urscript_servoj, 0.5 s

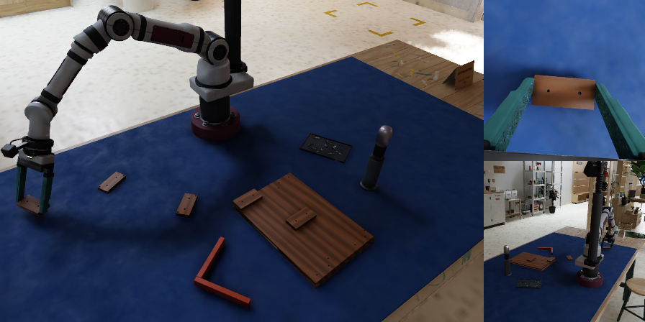R joints 87 59 74 28 28 115, 85 -603 43, 25 -43 -86, -85 -52 1, 75. Camera 923 -510 741, -63 42 -65, 55 83 1
servoj([1.5234, 1.0273, 1.2843, 0.4863, 0.4934, 2.0054])
rq_move(17)

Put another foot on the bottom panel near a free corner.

servoj([1.3367, 0.9028, 1.4692, 0.5798, 0.4373, 1.9450])
rq_move(48)
